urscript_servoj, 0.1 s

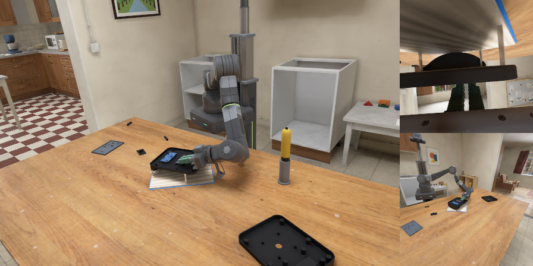R joints -64 77 58 -55 96 -37, 501 401 82, 51 -80 -33, 84 54 0, 6. Torso joints 449. Base. Camera 931 1305 630, -46 -79 -40, -85 53 -8
servoj([-1.1135, 1.3523, 1.0144, -0.9587, 1.6812, -0.6490])
rq_move(241)
set_torso([0.449])
set_base([0.000, 0.000, 0.0000])

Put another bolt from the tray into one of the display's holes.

rq_move(246)
